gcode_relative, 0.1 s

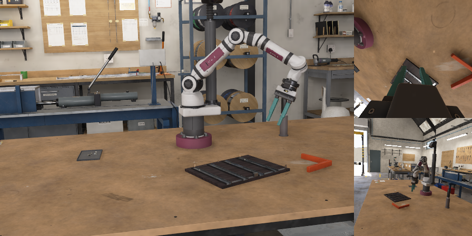R 285 275 150, -4 -40 -91, 63 70 -33, 36. Camera 1698 -378 447, -97 17 -18, 18 98 -3

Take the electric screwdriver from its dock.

G91 G1 X-14.7 Y15.5 Z3.5 A2.2 B1.9 C1.2 S38.0
